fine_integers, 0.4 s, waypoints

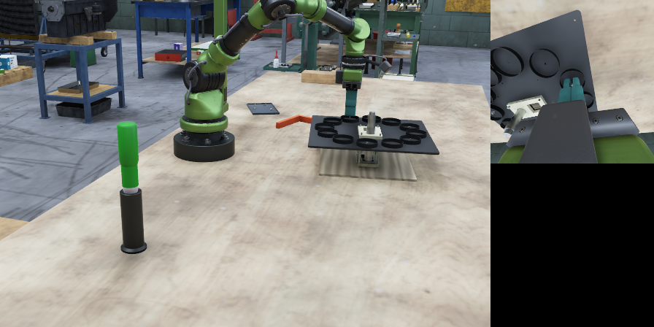R 375 168 113, 0 0 -100, -8 100 0, 5. Camera 563 -1418 504, -28 90 -33, 95 30 1
37459,16783,11291,-1200,31362,60,461

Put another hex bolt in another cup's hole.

37492,16781,10684,-1200,31363,53,0
